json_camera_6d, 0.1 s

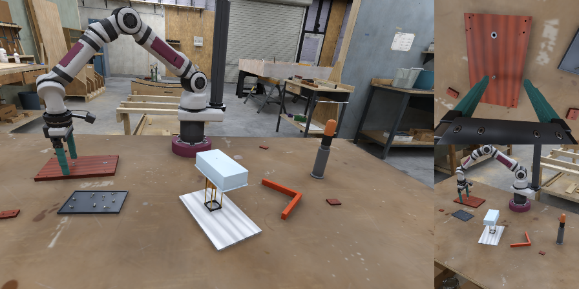R -472 58 729, -11 87 49, 26 50 -83, 80. Camera 407, 7 -92 -38
{"arm": {"position": [-0.472, 0.058, 0.729], "rotation": [0.959, -0.039, 0.281, 0.262, 0.497, -0.827], "gripper": 0.080}}

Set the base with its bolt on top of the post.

{"arm": {"position": [-0.472, 0.063, 0.731], "rotation": [0.959, -0.039, 0.281, 0.262, 0.497, -0.827], "gripper": 0.080}}
